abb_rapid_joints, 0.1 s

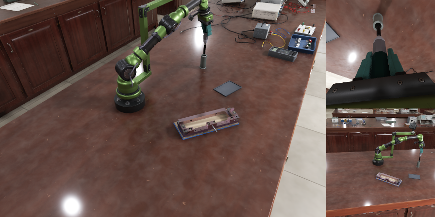R joints -61 52 41 36 -71 102 -6, 183 581 1007, 14 22 -97, -85 52 0, 34. Camera 727 -774 1572, -42 65 -63, 85 53 -2
MoveAbsJ [-61.0,52.2,41.4,36.4,-70.5,102.3,-6.0], vmax, fine, tool0;
g_MoveTo 33.8;

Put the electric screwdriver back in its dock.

MoveAbsJ [-57.3,52.3,46.0,43.7,-71.5,96.7,-0.3], vmax, fine, tool0;
g_MoveTo 0.5;
